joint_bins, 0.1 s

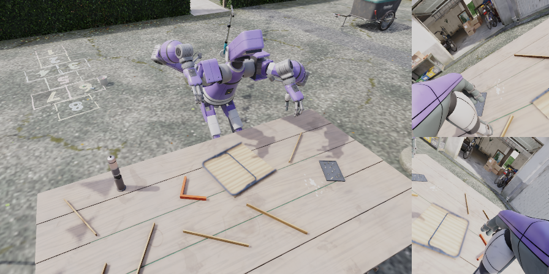R joints 72 125 -7 113 121 -72 16, 369 -383 379, 0 0 -100, 100 0 0, 96, tips 15 -12 123, 21 106 124, 4 106 125, -13 107 122. L joints 128 19 -60 89 54 -109 63, 597 47 299, 0 1 -100, -99 -14 0, 48, tips 16 -22 127, 23 -84 128, 6 -87 126, -10 -41 62. Torso joints 303. Base. Camera 1430 -815 1063, -70 31 -64, 42 91 -1

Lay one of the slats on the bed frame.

127 128 130 127 129 127 128 255 128 128 128 128 128 128 128 128 128 128 128 128 131 136 113 133 133 136 142 76 127 139 128 128 126 128 128 128 128 128 128 130 126 128 128 128
